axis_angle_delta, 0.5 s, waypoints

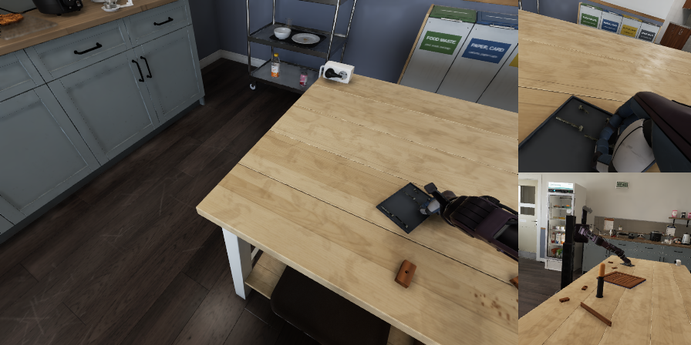R 615 -286 761, 28 33 -90, 79 -61 2, 0, tips 15 32 90, 16 43 91, 6 37 54, -8 34 49, -18 34 44. Base. Head 16 47. Camera 127 20 1305, 65 19 -73, 28 -96 0

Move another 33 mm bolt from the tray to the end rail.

position: 0.0 -0.5 5.9; rotation: -0.56 0.35 0.75 2.3; thumb: 0.0 0.3 -0.2; index: 0.1 -0.3 -0.2; middle: 0.0 0.0 0.0; ring: -0.1 0.1 -0.1; little: 0.0 0.0 -0.1
base: 0.0 0.0 0.0
